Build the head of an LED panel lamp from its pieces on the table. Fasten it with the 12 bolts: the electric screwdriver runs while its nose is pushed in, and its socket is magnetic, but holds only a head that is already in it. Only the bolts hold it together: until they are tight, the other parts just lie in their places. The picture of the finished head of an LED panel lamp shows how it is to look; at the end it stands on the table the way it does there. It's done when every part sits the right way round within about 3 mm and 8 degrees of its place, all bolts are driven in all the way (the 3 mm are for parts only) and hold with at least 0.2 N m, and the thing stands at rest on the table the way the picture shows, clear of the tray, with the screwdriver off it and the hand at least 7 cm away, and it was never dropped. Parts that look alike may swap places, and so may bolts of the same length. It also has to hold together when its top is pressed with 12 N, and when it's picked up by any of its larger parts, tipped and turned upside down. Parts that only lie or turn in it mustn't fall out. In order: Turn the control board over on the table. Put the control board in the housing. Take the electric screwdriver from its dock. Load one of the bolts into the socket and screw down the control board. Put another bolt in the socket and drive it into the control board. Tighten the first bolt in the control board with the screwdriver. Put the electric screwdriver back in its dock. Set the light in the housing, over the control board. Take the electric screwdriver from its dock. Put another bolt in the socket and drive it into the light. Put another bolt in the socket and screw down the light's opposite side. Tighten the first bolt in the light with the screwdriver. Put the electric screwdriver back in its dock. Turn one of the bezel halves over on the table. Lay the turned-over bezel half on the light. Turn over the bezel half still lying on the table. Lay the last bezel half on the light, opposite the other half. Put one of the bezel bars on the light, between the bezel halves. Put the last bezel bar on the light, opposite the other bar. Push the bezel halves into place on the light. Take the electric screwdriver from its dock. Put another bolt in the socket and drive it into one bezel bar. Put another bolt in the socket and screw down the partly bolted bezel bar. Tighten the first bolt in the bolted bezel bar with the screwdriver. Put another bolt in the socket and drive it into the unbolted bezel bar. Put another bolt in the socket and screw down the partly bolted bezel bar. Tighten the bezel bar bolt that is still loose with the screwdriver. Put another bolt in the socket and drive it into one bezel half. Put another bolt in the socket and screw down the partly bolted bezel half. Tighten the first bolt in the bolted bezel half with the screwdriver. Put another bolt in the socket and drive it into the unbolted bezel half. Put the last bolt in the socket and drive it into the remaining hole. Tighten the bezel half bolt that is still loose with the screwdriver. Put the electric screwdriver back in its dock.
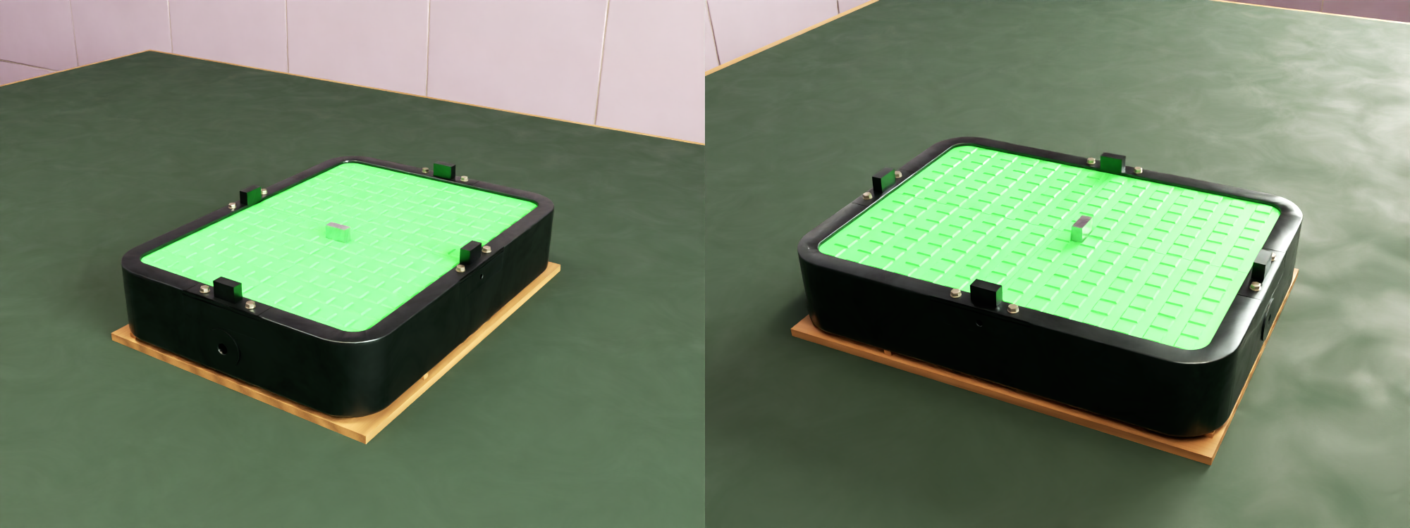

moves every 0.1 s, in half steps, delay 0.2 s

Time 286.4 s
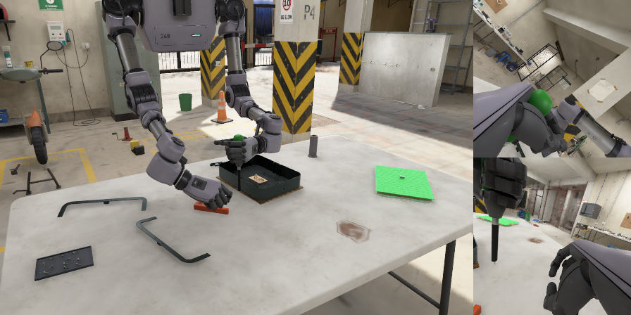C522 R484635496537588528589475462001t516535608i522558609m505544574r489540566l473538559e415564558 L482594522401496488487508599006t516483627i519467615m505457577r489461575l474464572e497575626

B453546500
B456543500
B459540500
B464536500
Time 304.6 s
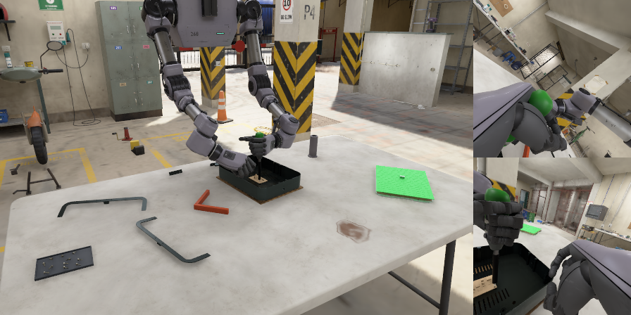C522 R502635547537588528589475462001t516535608i522558609m505544574r489540566l473538559e432564606 L500610572401496488487507599004t515481627i519467615m505457577r489461575l474464572e519572664

Li500501499 B500504495
Li500503497
Li500503498
Li500501500
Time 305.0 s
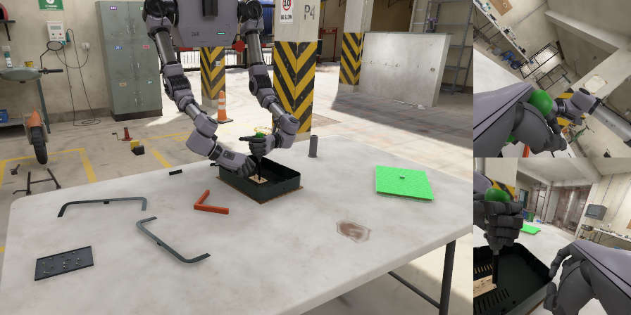C522 R502635547538588528589475461001t516535608i522558609m505544574r489540566l473538559e432564606 L500610573401496489488507599004t515481627i519467615m505457577r489461575l474464572e520572664

Li500500501
Li500501500
Li500502498
Li500503497
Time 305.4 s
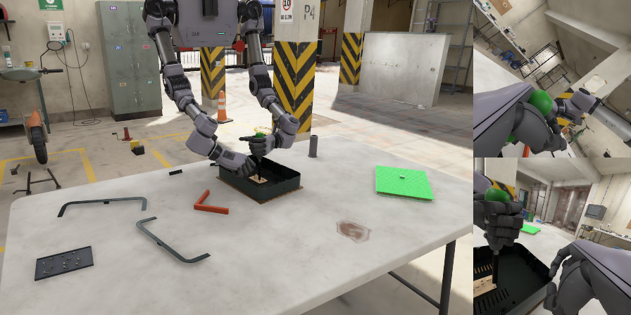C522 R501635547537588528589475461001t516535608i522558609m505544574r489540566l473538559e432564606 L500610572401496489488507599004t515481627i519468614m505457577r489461575l474464572e520572664

Li500502498
Li500500501
hold
Li500501500
Li500503497
hold
Li500502499
Li500500501
hold
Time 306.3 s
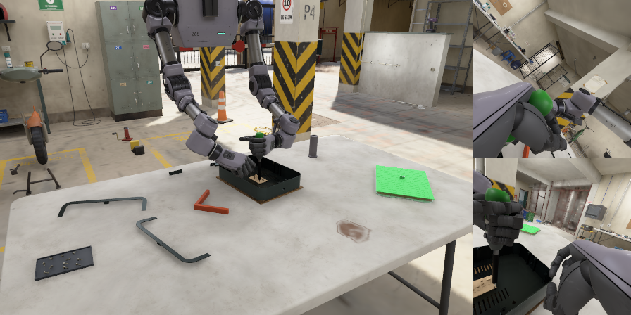C522 R501635547537588528589475461001t516535608i522558609m505544574r489540566l473538559e432564606 L500610572401496489488507599005t515481627i519466616m505457577r489461575l474464572e520572664

Li500502499
Li500503498
hold
Li500502498
hold
Li500501499
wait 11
Li500500501
hold
Li500501499
Li500503497
Li500503498
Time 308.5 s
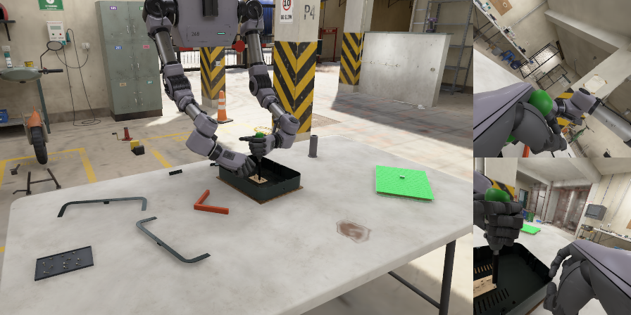C522 R501635547537588528589475461001t516535608i522558609m505544574r489540566l473538559e432564606 L500610572401496489488507599004t515481627i519467615m505457577r489461575l474464572e520572664

Li500501500
hold
hold
Li500502499
Li500502498
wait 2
Li500500501
R500502500 L500500500
R500506500e500506500 L500504500i500501499e500506500
R500508500 L500508500i500503497
R500508500e500510500 L500508498i500503498e500510500
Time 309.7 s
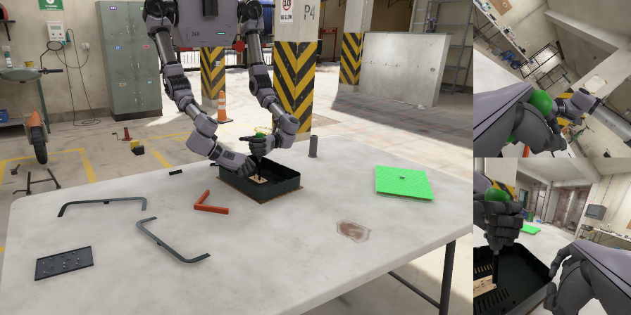C522 R501636547537588528589475461001t516535608i522558609m505544574r489540566l473538559e432564606 L500610572401496489488507599005t515481627i519466616m505457577r489461575l474464572e520572664

R500504498 L500504498i500501500
Li500500501
Li500501499
Li500502498
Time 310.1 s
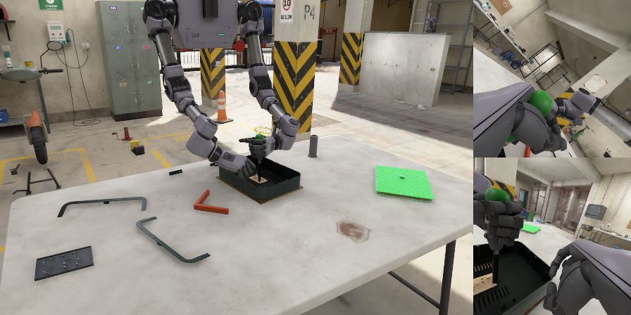C522 R501637547537588528589475461001t516535608i522558609m505544574r489540566l473538559e432565606 L500612572401496489488507599004t515481627i519467615m505457577r489461575l474464572e520573664

hold
Lt501495500i500501500
hold
hold
Lt500495500i500502498
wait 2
Li500500501
hold
Li500501500
Li500503498
Li500503497
hold
Li500501500
Li500499501
Li500501500
hold
Li500502498
Li500502498
hold
Li500500501
hold
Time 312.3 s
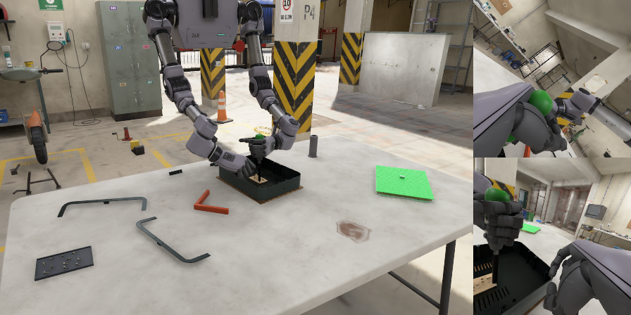C522 R501637547537588528589475461001t516535608i522558609m505544574r489540566l473538559e432565606 L500612572401496489488507599005t516481627i519466616m505457577r489461575l474464572e520573664

Lt499495500i500501500
Li500503498 B501501500
Li500503497
hold
Lt501494500i500501500
Li500499501
Li500501500
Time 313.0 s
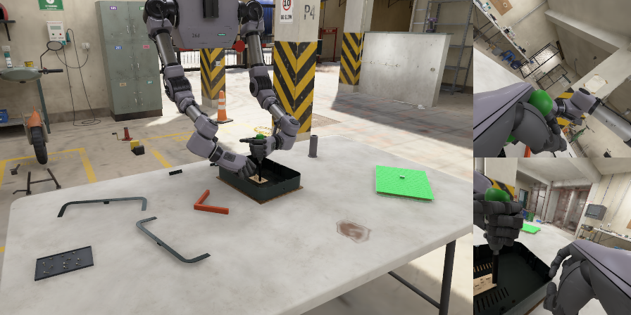C522 R502637547537588528589475461001t516535608i522558609m505544574r489540566l473538559e432565606 L500612572401496489488507599004t515482627i519468614m505457577r489461575l474464572e520573664

hold
Lt500495500i500502498
hold
hold
Lt500494500i500500501
hold
Li500501500
Lt500495500i500503498
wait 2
Lt500494500
hold
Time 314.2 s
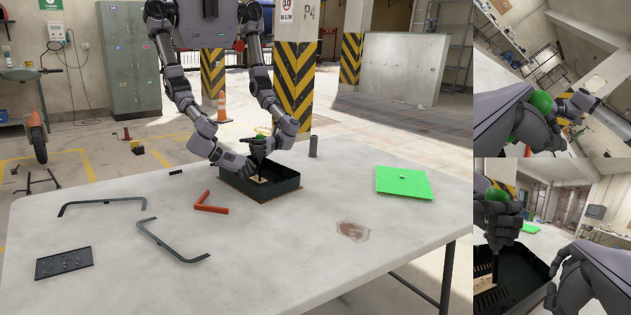C522 R502637547537588528589475461001t516535608i522558609m505544574r489540566l473538559e432565606 L500612572401496489488507599005t515482627i519467615m505457577r489461575l474464572e520573664

hold
hold
hold
Li500501499
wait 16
R500502500 L500502500i500501500
R500506500e500506500 L500504500e500506500
R500508500 L500506500
Re500508500 Li500502498e500508502
R500500498e500506502 L500502498e500506502
Li500502499
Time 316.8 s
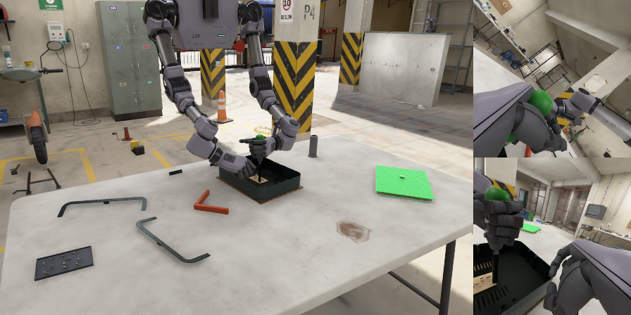C522 R502638547537588528589475461001t516535608i522558609m505544574r489540566l473538559e432566606 L500613572401496489488507599005t515482627i519466616m505457577r489461575l474464572e520574664

L500500500i500501500
hold
hold
hold
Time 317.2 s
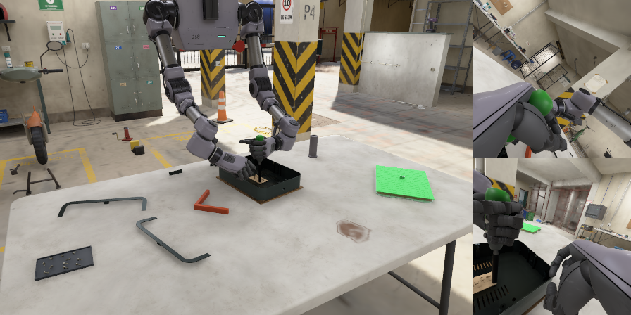C522 R502638547537588528589475461001t516535608i522558609m505544574r489540566l473538559e432567606 L500613572401496489488507599005t515482627i519467616m505457577r489461575l474464572e520574664

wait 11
R500502500
R500506500e500506500 L500506500e500504498
R500508500 L500510500
R500506500e500508500 Le500508498
Re500506502 Le502504499
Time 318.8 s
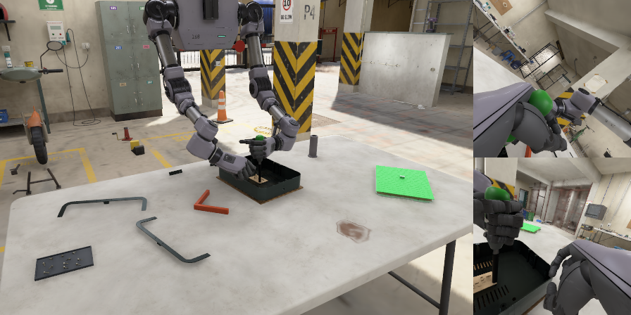C522 R502639547537588528589475461001t516535608i522558609m505544574r489540566l473538559e432567606 L500613572401496489489507599005t516482627i519466616m505457577r489461575l474464572e520575664

Re500506502 Le502504499
hold
hold
hold
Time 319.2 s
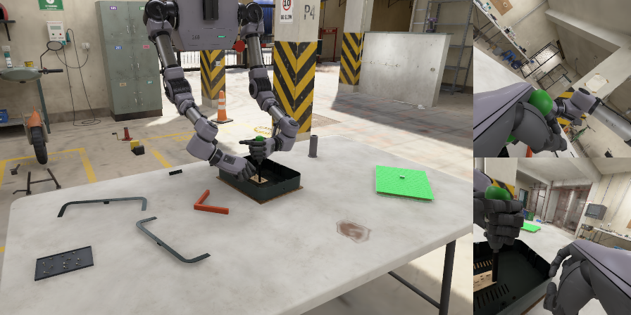C522 R502639546537588528589475461001t516535608i522558609m505544574r489540566l473538559e432568606 L500614572401497489488507599005t516482627i519466616m505457577r489461575l474464572e519576665

hold
Li500502498
hold
Li500502499
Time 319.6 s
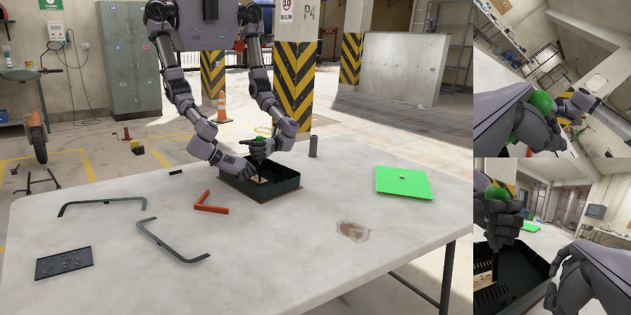C522 R502639547537588528589475461001t516535608i522558609m505544574r489540566l473538559e432568606 L500614572401497489488507599005t516482627i519467616m505457577r489461575l474464572e519576665

Li500501500
hold
hold
hold
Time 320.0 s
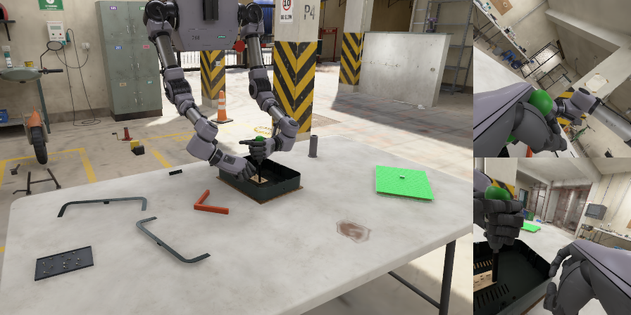C522 R502639547537588528589475461001t516535608i522558609m505544574r489540566l473538559e432568606 L500614572401497489488507599005t516482627i519467615m505457577r489461575l474464572e519576665

hold
hold
hold
hold
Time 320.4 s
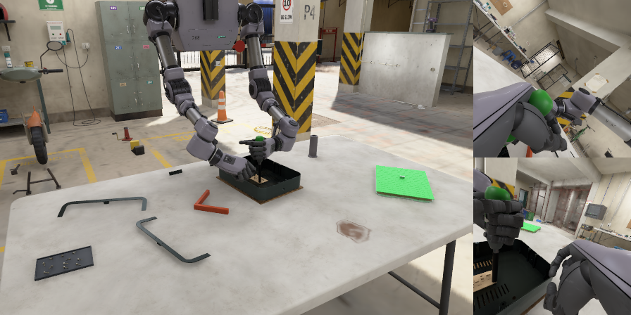C522 R502639547537588528589475461001t516535608i522558609m505544574r489540566l473538559e432568606 L500614572401496489488507599005t516482627i519467616m505457577r489461575l474464572e519576665

L502504500
R500502500
hold
R500500500
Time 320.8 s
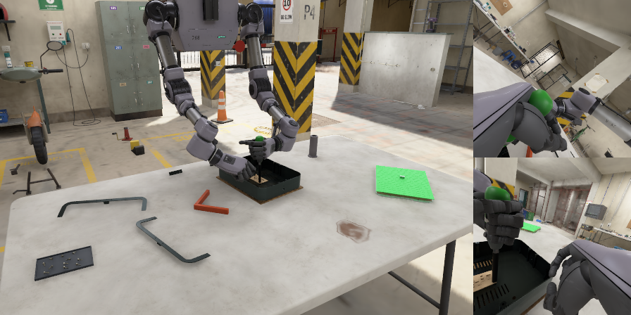C522 R502639547537588528589475461001t516535608i522558609m505544574r489540566l473538559e432568606 L500614572401496489488507599005t516482627i519467616m505457577r489461575l474464572e519576664

hold
hold
hold
hold
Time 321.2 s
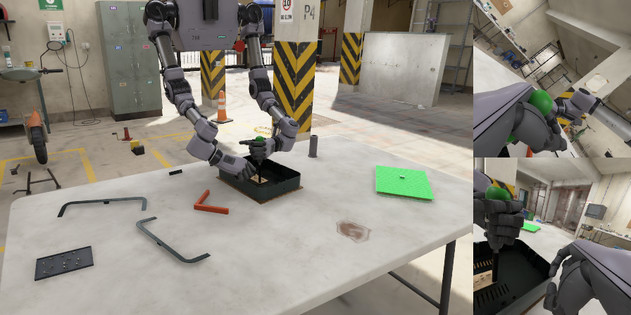C522 R502640547537588528589475461001t516535608i522558609m505544574r489540566l473538559e432568606 L500614572401496488488507599005t516482627i519467616m505457577r489461575l474464572e519576664

hold
hold
hold
hold
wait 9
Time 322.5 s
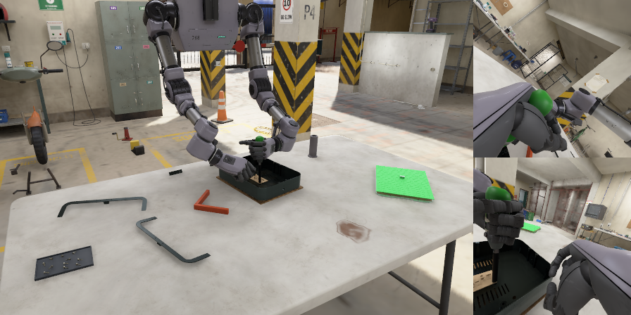C522 R502640547537588528589475461001t516535608i522558609m505544574r489540566l473538559e432568606 L500614572401496489488507599005t516482627i519467616m505457577r489461575l474464572e519576664

L501502502
R500490500e500494502 L501494502e503492497
R500478500e500482502 L501482502e503478497
R502472500e500472500 L502472500e503470495
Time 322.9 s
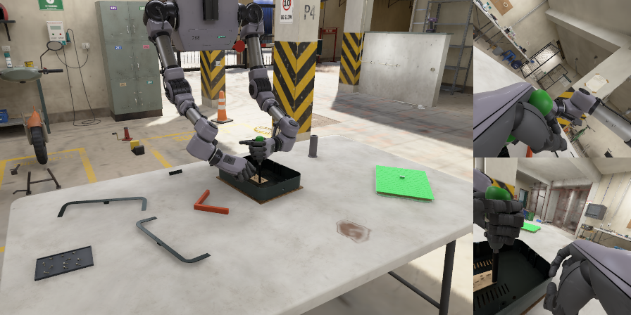C522 R502639547537588528589475461001t516535608i522558609m505544574r489540566l473538559e432567606 L500614572401496489488507599005t515482627i519467616m505457577r489461575l474464572e519575665

R502478500 L502476499e500476498
R500492500 L500490500
hold
hold
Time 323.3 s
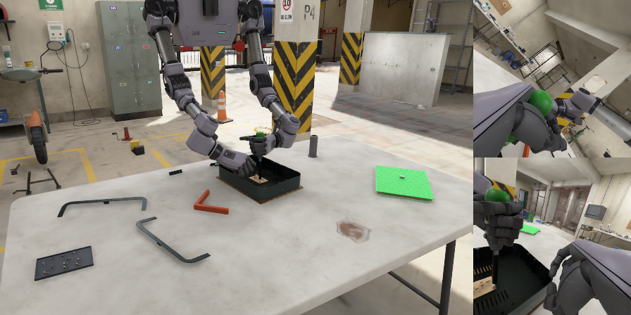C522 R502634547537588528589475461001t516535608i522558609m505544574r489540566l473538559e432563606 L500610572401496489488507599005t515482627i519467616m505457577r489461575l474464572e520570664

hold
hold
hold
hold
hold
hold
hold
hold
hold
hold
hold
hold
hold
hold
hold
Li500502498
hold
Lt501494500i500502499
Li500501500
hold
hold
hold
hold
hold
hold
hold
hold
hold
hold
hold
hold
hold
hold
hold
Lt500494500
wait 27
L500498498
L500492498
L500484500
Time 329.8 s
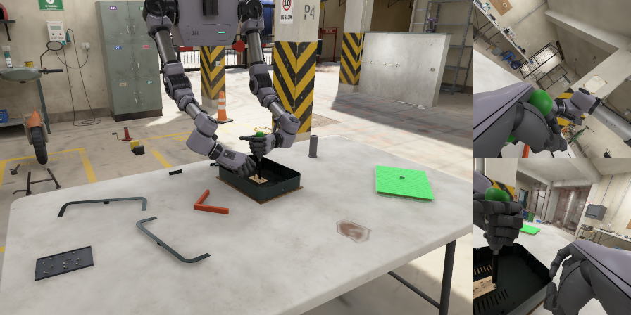C522 R502635547537588528589475461001t516535608i522558609m505544574r489540566l473538559e432563606 L500610572401496489488507599005t516482627i519467615m505457577r489461575l474464572e520571664

L500476502
R496500499 L498466501
R484504498500504502500 L497456503496502501500
R466508496499508506500 L498452508491504502500
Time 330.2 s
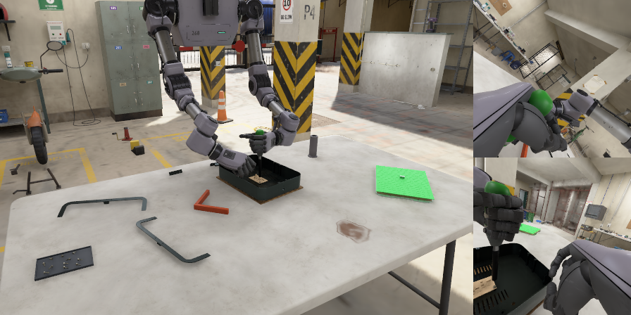C522 R502635547537588528589475461001t516535608i522558609m505544574r489540566l473538559e432563606 L500606573401496489488507599005t516482627i519467615m505457577r489461575l474464572e518572668

R446512495498514510500 L499454514487506503500
R428516491497518512500 L498456516482508506500
R415522487495520513500 L495458521476512506500
R407524486494522515500 L494456523474514506500
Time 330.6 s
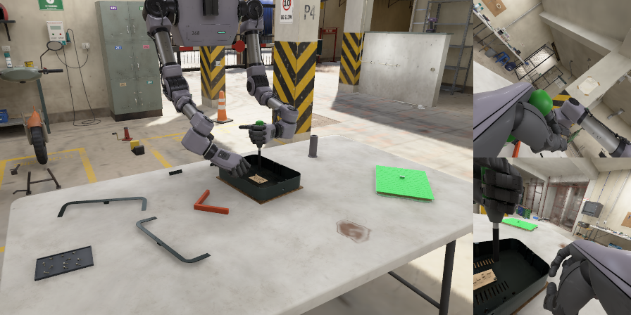C522 R493636546535591524587479455001t516535608i522558609m505544574r489540566l473538559e426568612 L499596575401493492491514599005t516482627i519467615m505457577r489461575l474464572e517573671

R402520487496524516500 L496458524473514508500
R400518488496524516500 L496458524473512508500
R398520488494524515500 L494456525473512508500
R402522488494524515500 L494454525473514508500
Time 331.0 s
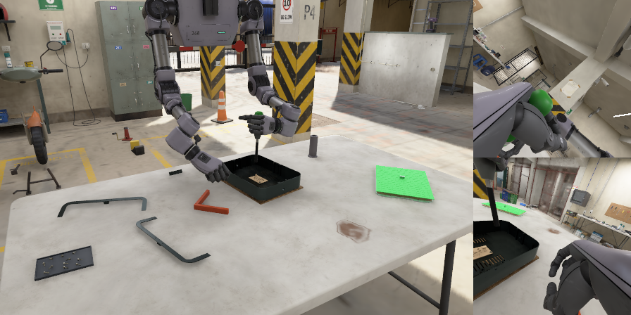C522 R472641543528595516580486441001t516535608i522558609m505544574r489540566l473538559e414572620 L498587580401486504499532595005t516482627i519467615m505457577r489461575l474464572e519573671

R404522487496524516500 L496456524473514508500
R403520485496524516500 L497456522471514507500
R402518487494524517500 L494456523471514507500
R404518489494522517500 L492458525473514508500
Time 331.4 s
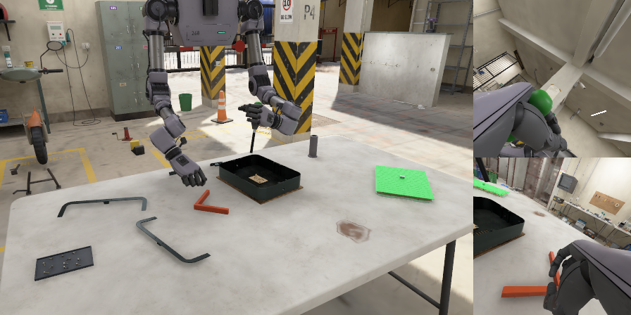C522 R451646540519598509569493428001t516535608i522558609m505544574r489540566l473538559e403574626 L497577586403482516505550586005t516482627i519467615m505457577r489461575l474464572e519572669

R404520487496522516500 L494456525473514508500
R407518486496522516500 L492456523474512506500
R415516485494522515500 L493456519476512506500
R428516491495518513500 L495462519478512507500
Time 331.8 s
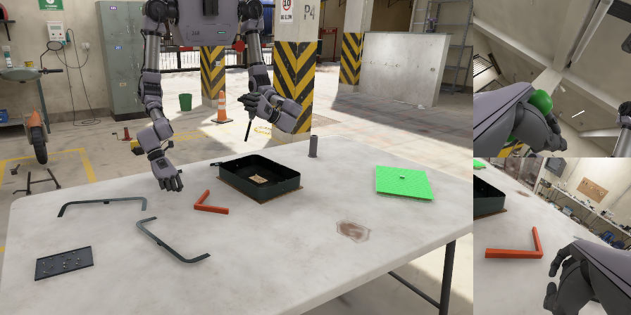C522 R429650537509600504557498418001t516535608i522558609m505544574r489540566l473538559e394573628 L496568592406481529509567574005t516482627i519467615m505457577r489461575l474464572e518572667

R449514492498514510500 L499472514483508504500t499494500
R465510491499510506500 L498480508487506503500
R484504496 L499490504
hold
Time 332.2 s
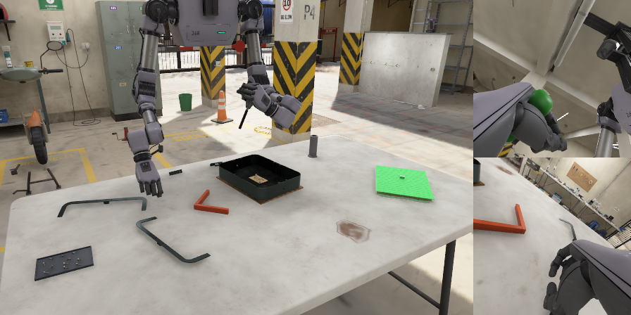C522 R415653535501600501546500411001t516535608i522558609m505544574r489540566l473538559e390573628 L495561596409482538510577563005t515482627i519467615m505457577r489461575l474464572e517571666

R500500500500500502500 Lt501494500
hold
L500498500
hold
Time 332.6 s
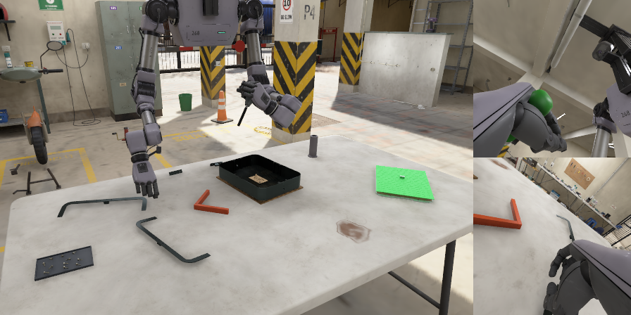C522 R414653535500600500545500411001t516535608i522558609m505544574r489540566l473538559e390573629 L495560597410481539510578562005t515482627i519467615m505457577r489461575l474464572e517571665

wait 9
B501499500
B504494500
B509487500
B515479500
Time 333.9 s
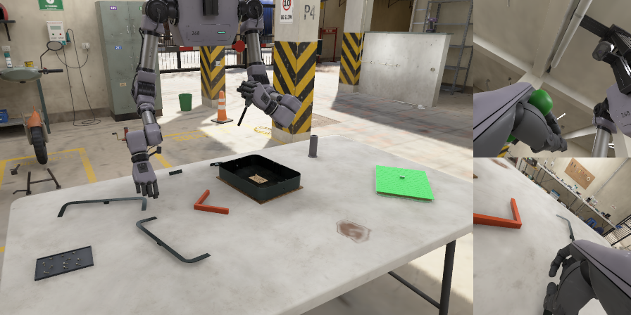C522 R414653535500600500545500411001t516535608i522558609m505544574r489540566l473538559e389573628 L495560597410481539510578562005t515482627i519467615m505457577r489461575l474464572e517571665

B521471500
B526464500
B530458499
R500500500 B534452499
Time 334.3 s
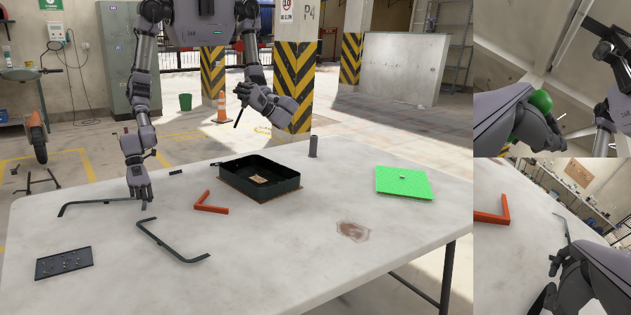C522 R408653524500600500545500411001t516535608i522558609m505544574r489540566l473538559e382573616 L489560586410481539510578562005t516482627i519467615m505457577r489461575l474464572e510571652

B536450500
B538447500
B540445500
B541444500
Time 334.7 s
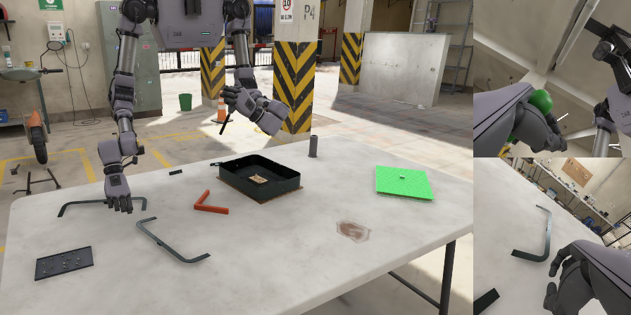C522 R395653502500600500545500411001t516535608i522558609m505544574r489540566l473538559e369573592 L476560564410481539510578562005t516482627i519467615m505457577r489461575l474464572e497571629

B541443500
B540444499
B537448499
B535451500
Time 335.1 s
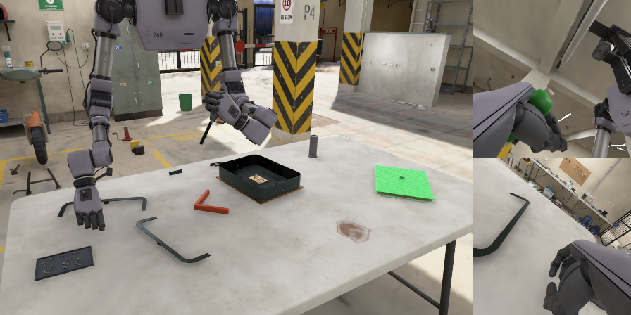C522 R380653475500600500545500411001t516535608i522558609m505544574r489540566l473538559e355573567 L462560537410481539510578562005t516482627i519467615m505457577r489461575l474464572e482571603

B532456500
B528461500
B523468500
B518475500
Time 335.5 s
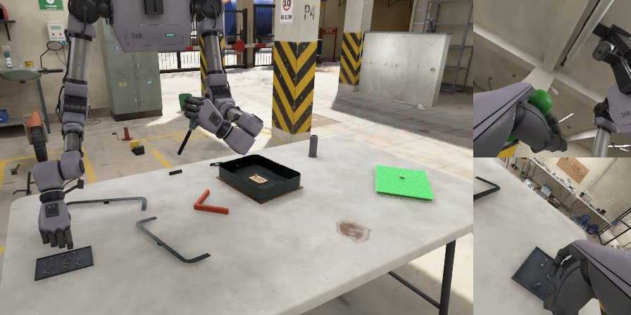C522 R368653454500600500545500411001t516535608i522558609m505544574r489540566l473538559e343573546 L449560515410481539510578562005t516482627i519467615m505457577r489461575l474464572e471571582

B512483499
B507490500
hold
hold
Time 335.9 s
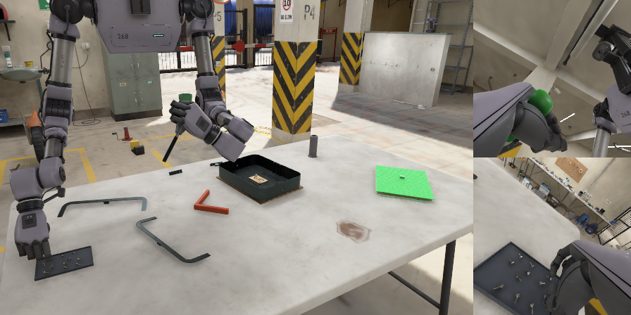C522 R362653443500600500545500411001t516535608i522558609m505544574r489540566l473538559e338573537 L443560505410481539511578562005t516482627i519467615m505457577r489461575l474464572e466571574

hold
hold
hold
hold
